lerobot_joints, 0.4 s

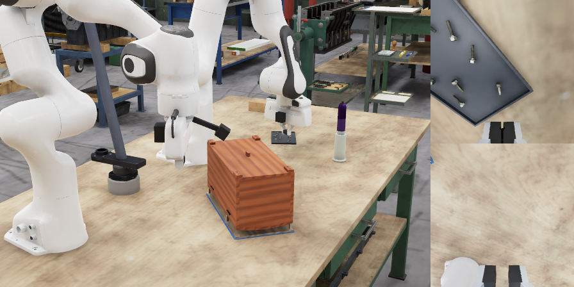R joints -16 -25 13 149 6 56 -33, 452 -381 297, 0 0 -100, 42 -91 0, 12. L joints -31 13 -18 157 25 13 -179, 277 662 49, -1 -4 -100, 96 -27 0, 2. Camera 1131 -1455 757, -46 83 -32, 88 48 -1
{"right_j1.pos": -16.1, "right_j2.pos": -25.3, "right_j3.pos": 12.8, "right_j4.pos": 149.4, "right_j5.pos": 6.4, "right_j6.pos": 55.6, "right_j7.pos": -32.9, "right_grip.pos": 14, "left_j1.pos": -30.7, "left_j2.pos": 13.5, "left_j3.pos": -18.2, "left_j4.pos": 157.5, "left_j5.pos": 24.9, "left_j6.pos": 12.5, "left_j7.pos": -178.6, "left_grip.pos": 2}

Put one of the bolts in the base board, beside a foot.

{"right_j1.pos": -5.5, "right_j2.pos": -21.0, "right_j3.pos": 16.3, "right_j4.pos": 145.9, "right_j5.pos": 7.2, "right_j6.pos": 54.5, "right_j7.pos": -51.6, "right_grip.pos": 14, "left_j1.pos": -18.7, "left_j2.pos": 1.3, "left_j3.pos": -23.3, "left_j4.pos": 160.1, "left_j5.pos": 12.1, "left_j6.pos": 25.9, "left_j7.pos": -154.5, "left_grip.pos": 0}
